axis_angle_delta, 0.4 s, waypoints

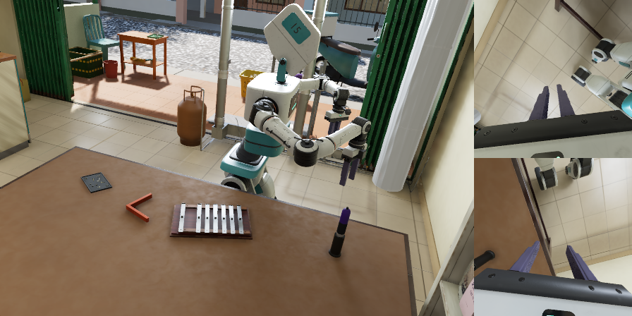R 462 -205 921, 1 1 -100, 42 91 1, 70. L 351 235 909, 0 0 -100, -71 -71 0, 21. Base. Camera 383 -1692 1703, -25 85 -46, 94 32 9

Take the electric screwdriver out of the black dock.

right position: -0.1 -9.3 3.0; rotation: 0.00 0.02 -1.00 23.6
left position: 0.0 0.0 0.0; rotation: 1.00 0.02 -0.09 0.1
base: 0.0 0.0 0.0
